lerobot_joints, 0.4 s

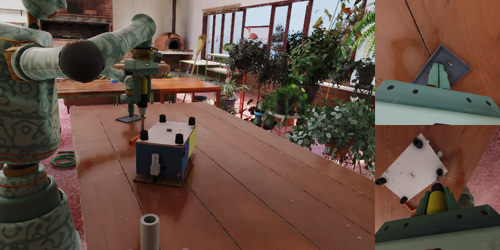R joints 111 70 -80 120 -126 132 64, 417 -322 272, 0 0 -100, -86 -51 0, 33. L joints 83 56 -90 81 -123 87 57, 537 390 16, 0 -1 -100, 83 -56 0, 2. Torso joints 254. Base. Camera 182 -1217 459, 39 87 -29, 92 -40 4
{"right_j1.pos": 111.5, "right_j2.pos": 69.6, "right_j3.pos": -80.2, "right_j4.pos": 120.1, "right_j5.pos": -126.0, "right_j6.pos": 132.5, "right_j7.pos": 63.7, "right_grip.pos": 30, "left_j1.pos": 83.1, "left_j2.pos": 56.5, "left_j3.pos": -89.9, "left_j4.pos": 81.3, "left_j5.pos": -123.1, "left_j6.pos": 87.2, "left_j7.pos": 56.5, "left_grip.pos": 1, "t1.pos": 253.7, "forward.pos": 0.0, "left.pos": 0.0, "turn_left.pos": 0.0}

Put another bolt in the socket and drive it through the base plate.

{"right_j1.pos": 111.7, "right_j2.pos": 69.4, "right_j3.pos": -80.3, "right_j4.pos": 119.8, "right_j5.pos": -126.1, "right_j6.pos": 132.8, "right_j7.pos": 63.3, "right_grip.pos": 20, "left_j1.pos": 84.0, "left_j2.pos": 57.0, "left_j3.pos": -89.8, "left_j4.pos": 82.3, "left_j5.pos": -123.1, "left_j6.pos": 88.2, "left_j7.pos": 56.3, "left_grip.pos": 0, "t1.pos": 253.5, "forward.pos": 0.0, "left.pos": 0.0, "turn_left.pos": 0.0}
